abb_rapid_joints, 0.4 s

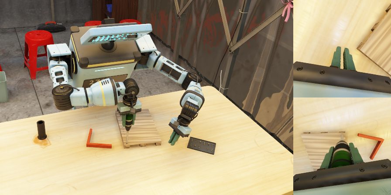R joints 120 14 -82 95 90 -98 81, 478 -5 164, 0 0 -100, 0 -100 0, 38. L joints 99 42 -69 85 90 -81 143, 581 206 61, 0 -36 -93, -97 -23 9, 9. Torso joints 357. Base. Camera 1657 -544 1150, -74 40 -54, 42 90 9
T_ROB_R: MoveAbsJ [120.3,13.6,-82.0,95.1,90.5,-97.9,81.4], vmax, fine, tool0;
T_ROB_R: g_MoveTo 37.7;
T_ROB_L: MoveAbsJ [99.0,41.8,-68.8,84.8,89.7,-81.3,143.2], vmax, fine, tool0;
T_ROB_L: g_MoveTo 8.5;
Set_torso [356.5];
Set_base [0.0,0.0,0.0];

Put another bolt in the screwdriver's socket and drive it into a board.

T_ROB_R: MoveAbsJ [120.1,13.6,-82.1,95.2,90.3,-97.8,81.4], vmax, fine, tool0;
T_ROB_R: g_MoveTo 0.3;
T_ROB_L: MoveAbsJ [99.3,42.8,-68.9,84.0,89.2,-82.5,143.8], vmax, fine, tool0;
T_ROB_L: g_MoveTo 9.3;
